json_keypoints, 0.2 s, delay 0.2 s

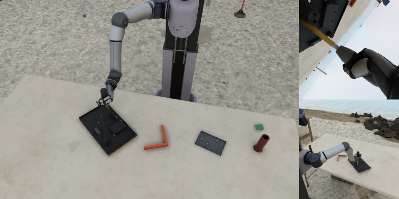R 628 -364 170, 74 -64 -22, 66 75 4, 0, tips 12 32 101, 17 37 103, 5 36 101, -11 38 103. Base. Camera 1354 71 1125, -64 -14 -76, -20 98 -1
{"arm": {"points": [539.6, -288.0, 196.7, 621.8, -371.9, 170.1, 635.0, -356.8, 170.9], "thumb": [12.1, 32.3, 100.9], "index": [17.2, 37.0, 103.2], "middle": [4.7, 35.7, 101.4], "ring": [-10.9, 38.3, 102.6]}, "base": [0.0, 0.0, 0.000]}

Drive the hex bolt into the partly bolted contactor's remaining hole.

{"arm": {"points": [539.0, -287.5, 190.4, 621.2, -371.3, 163.3, 634.4, -356.2, 164.1], "thumb": [14.1, 48.6, 95.1], "index": [14.3, 13.5, 87.4], "middle": [4.0, 33.4, 99.5], "ring": [-10.9, 38.8, 102.5]}, "base": [-0.1, 0.1, 0.000]}
